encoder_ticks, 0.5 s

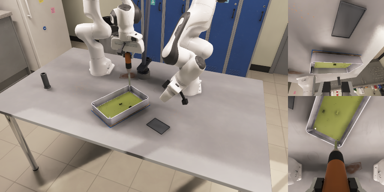R joints 25 -23 34 144 16 56 48, 272 8 301, 0 1 -100, 0 -100 -1, 36. L joints 32 -14 -32 160 45 39 45, 427 294 180, 4 -56 -83, 99 -11 12, 17. Camera 1345 540 880, -75 -30 -59, -37 93 -1
2329,1782,2435,3685,2227,2688,2591,36,2409,1885,1680,3868,2556,2490,2557,17

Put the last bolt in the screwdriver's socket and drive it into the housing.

2329,1805,2451,3730,2229,2627,2595,0,2338,1886,1753,3834,2260,2505,2630,17
